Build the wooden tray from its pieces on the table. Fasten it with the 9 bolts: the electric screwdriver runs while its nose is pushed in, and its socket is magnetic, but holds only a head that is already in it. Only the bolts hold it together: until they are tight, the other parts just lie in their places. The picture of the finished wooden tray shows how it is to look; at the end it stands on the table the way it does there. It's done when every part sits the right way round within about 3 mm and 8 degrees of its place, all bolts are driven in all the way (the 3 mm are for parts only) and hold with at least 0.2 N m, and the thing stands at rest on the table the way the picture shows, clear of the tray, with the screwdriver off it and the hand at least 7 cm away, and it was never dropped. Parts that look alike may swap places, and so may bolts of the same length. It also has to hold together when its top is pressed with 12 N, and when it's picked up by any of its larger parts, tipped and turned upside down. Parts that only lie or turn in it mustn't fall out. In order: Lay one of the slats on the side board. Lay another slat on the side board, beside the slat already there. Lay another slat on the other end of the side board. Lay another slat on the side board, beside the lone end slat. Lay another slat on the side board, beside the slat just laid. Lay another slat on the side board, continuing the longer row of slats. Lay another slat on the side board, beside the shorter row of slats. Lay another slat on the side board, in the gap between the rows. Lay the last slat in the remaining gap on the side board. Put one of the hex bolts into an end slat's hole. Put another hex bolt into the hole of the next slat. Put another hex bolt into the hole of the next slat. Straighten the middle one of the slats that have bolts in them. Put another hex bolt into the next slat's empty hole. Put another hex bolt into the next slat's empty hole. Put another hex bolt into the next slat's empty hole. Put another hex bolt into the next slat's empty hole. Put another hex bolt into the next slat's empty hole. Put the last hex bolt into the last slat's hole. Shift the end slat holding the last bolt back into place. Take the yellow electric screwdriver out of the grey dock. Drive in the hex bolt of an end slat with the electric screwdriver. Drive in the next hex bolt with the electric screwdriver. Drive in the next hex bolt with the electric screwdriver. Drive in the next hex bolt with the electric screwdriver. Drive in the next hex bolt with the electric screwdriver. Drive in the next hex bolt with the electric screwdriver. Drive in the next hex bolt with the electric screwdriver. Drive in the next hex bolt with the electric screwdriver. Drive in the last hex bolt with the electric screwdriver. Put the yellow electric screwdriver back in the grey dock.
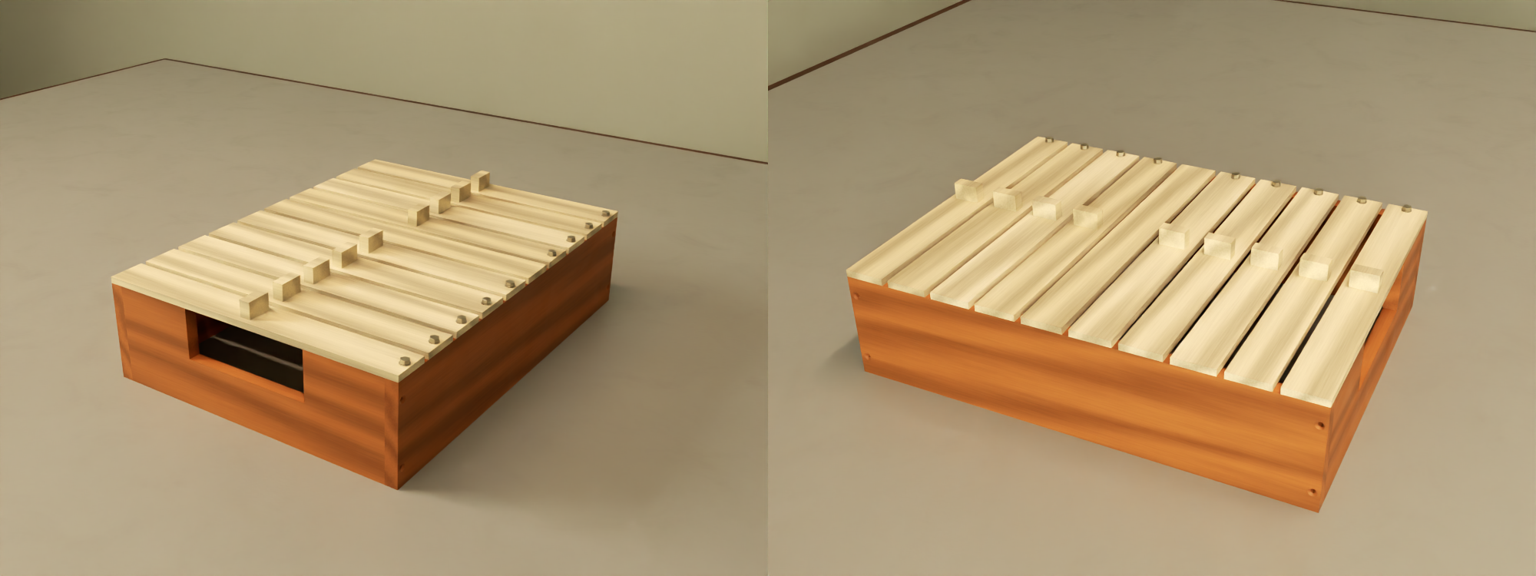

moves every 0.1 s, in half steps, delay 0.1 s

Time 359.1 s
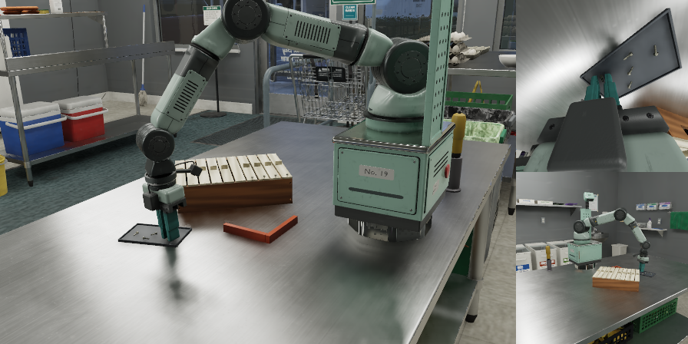C518 R447625519505600505427500568012e494504534

R497508497
R500500500
hold
hold
hold
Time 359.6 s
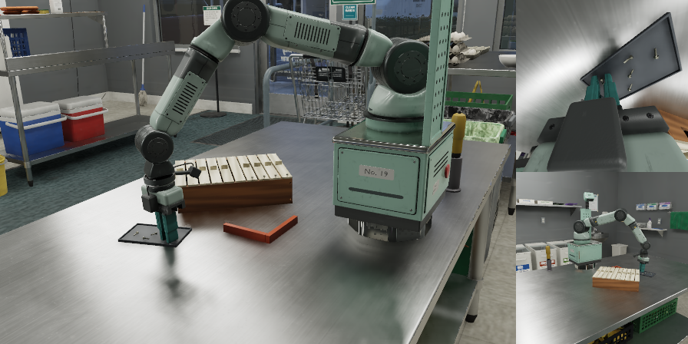C518 R447625519505600505427500568012e494505533

hold
hold
hold
hold
R500500500500500500488
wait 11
R500490500500492500500
R500482500500480500500
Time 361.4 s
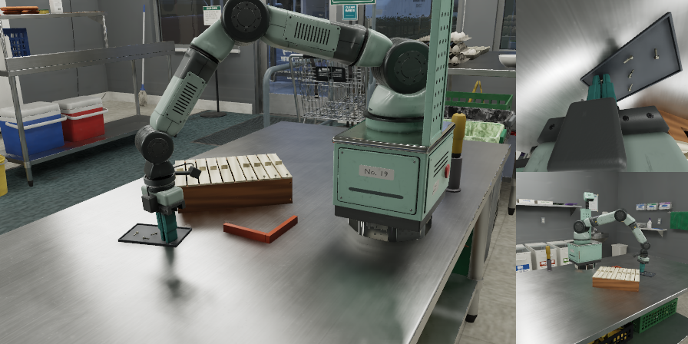C518 R447625519505600505427500568006e494505533

R498484501500464500500
R496492502500448500500
R496498502500440500500
R496500502500440500500
R497502499500438500500
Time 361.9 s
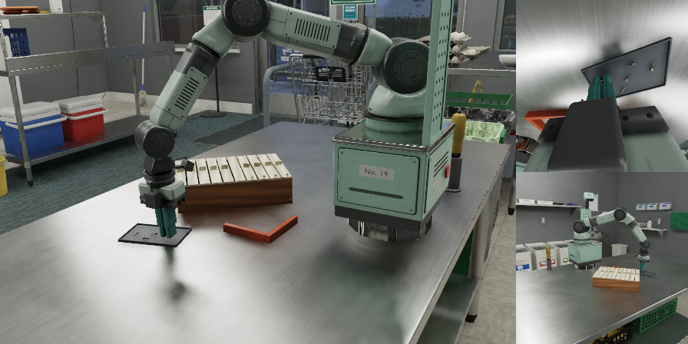C518 R446622519503600507407500537006e494503536

R497500499501438502500
R497500499501440502500
R496502500500444500500
R498510501500462500500
R500516500500480500500
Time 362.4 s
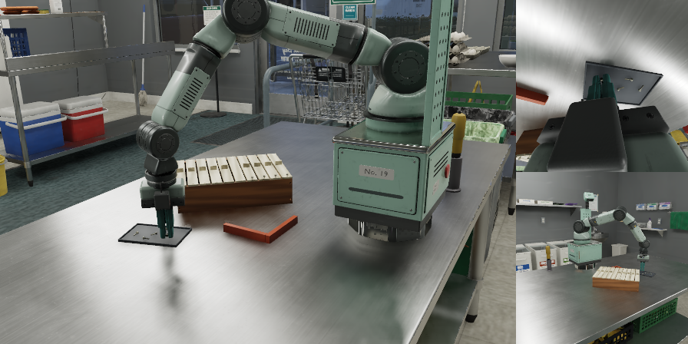C518 R445623519499600508401500483006e494503540

R499514498
hold
hold
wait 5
R500500500500500500514
R500500500500500500507
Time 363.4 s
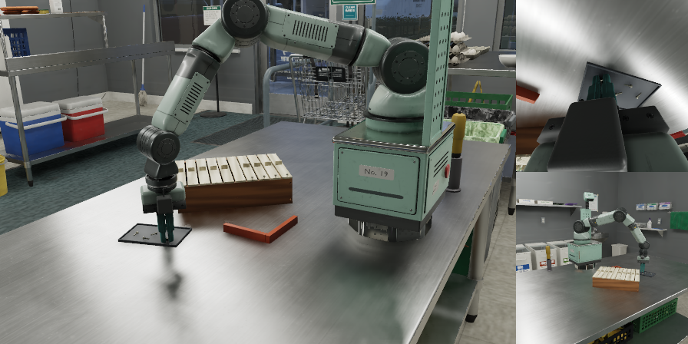C518 R445625519498600508403500474006e494505540

hold
hold
hold
hold
R500498500500500500511
R500488500507500501500
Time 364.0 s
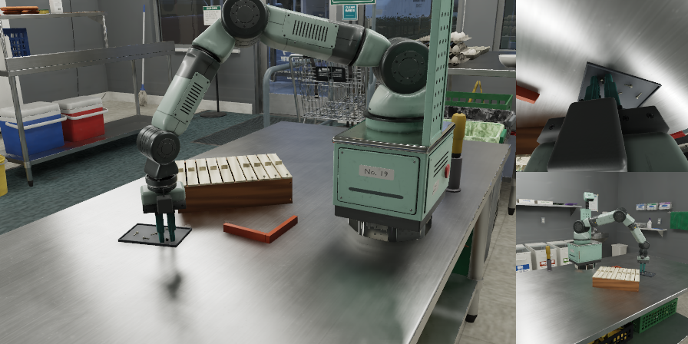C518 R445625519498600508403500474013e494505540

R500478500519500505500
R502478499534500510500
R503486501548500512500
R502490499558500515500
R500490500561500516500
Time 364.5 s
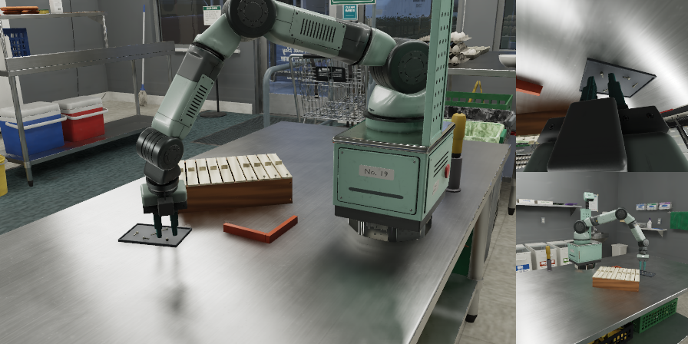C518 R445621519490591540403501474024e498503517

R499490498562500518500
R500492500559500517500
R501494497554500515500
R501496497547500513500
R502496495534500510500
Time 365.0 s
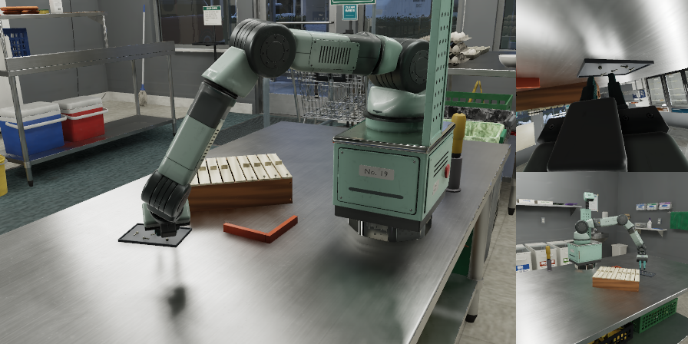C518 R445618519480560578403500475024e505520493

R505498491525498507500
R502498495512500504500
R501500497505500502500
hold
hold
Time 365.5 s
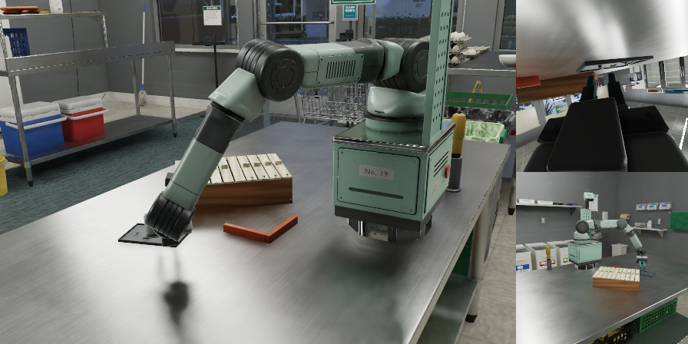C518 R446618517477549584403500474024e507526489

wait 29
R500502500500500500488
R498506505
R497510508
R497510508
R498510505500498500500
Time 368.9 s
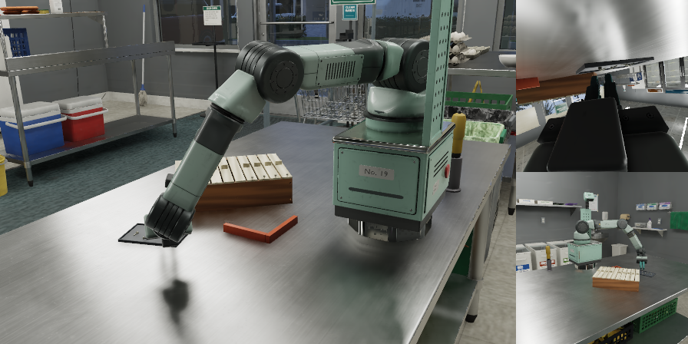C518 R445619518478549584403500474012e506527489

R497510503
R499510503
R499508503
R499508503
R499508503
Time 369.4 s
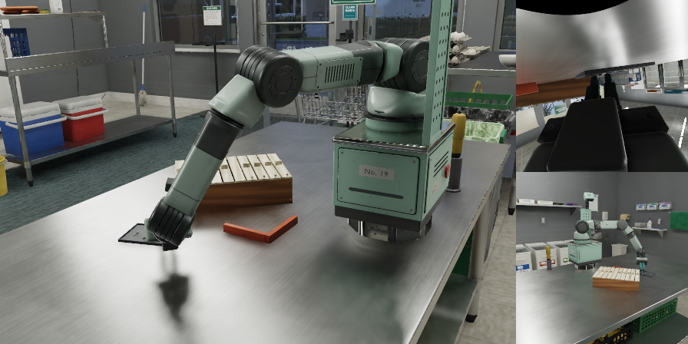C518 R445622519477549584404500474012e506529490

R499508503
R499506503
R500500500
R501500502
hold
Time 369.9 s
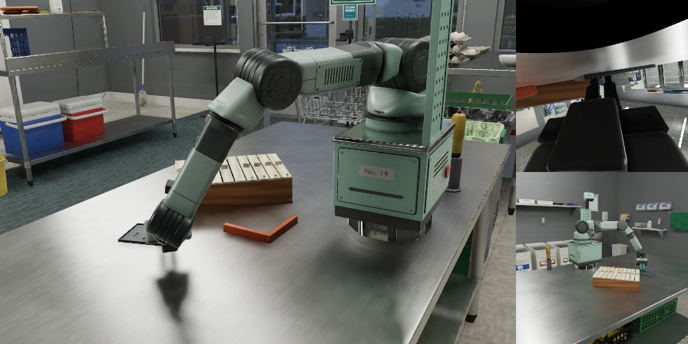C518 R444623520477549584404500474012e506530490

hold
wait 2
R500500500500500500488
hold
R501500502
hold
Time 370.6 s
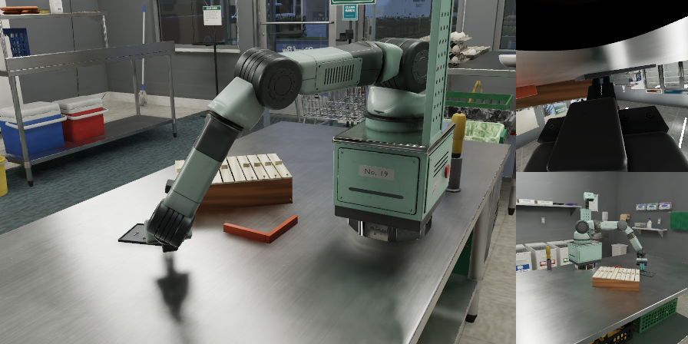C518 R445623520477549584404500474006e506530490

hold
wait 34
R500496500
R500476500497500499500
R501452502492500497500
R505430511482502494500
